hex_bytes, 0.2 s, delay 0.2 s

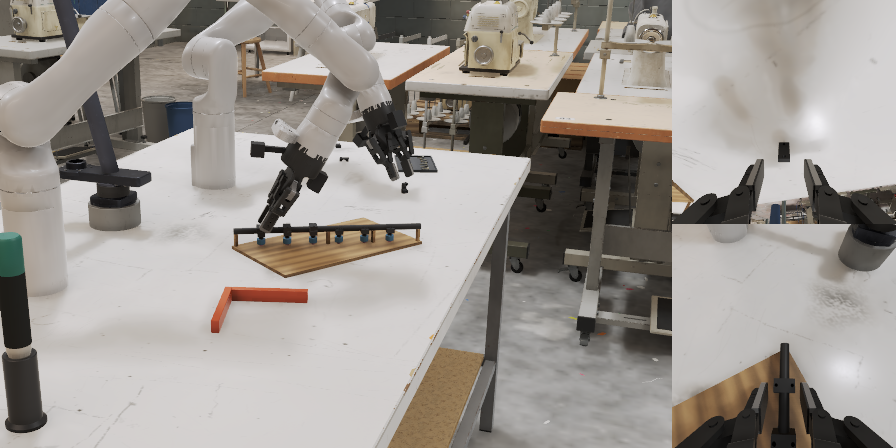R -114 504 1575, -50 86 -7, -15 0 99, 34. L 149 512 1968, 36 87 -35, 70 0 71, 42. Camera 1326, 0 31 95, 100 -1 0

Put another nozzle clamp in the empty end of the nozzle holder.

80080080080080080099682080383B80080080080C
